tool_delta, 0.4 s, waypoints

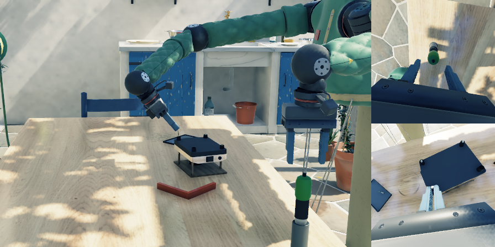R -30 456 1833, 64 76 8, 13 -1 -99, 6. L 273 346 1123, 1 100 0, -100 1 -3, 60. Camera 593, 0 24 97, 100 -2 0

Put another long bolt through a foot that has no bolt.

R499499502500500501494 L500500500500500500500
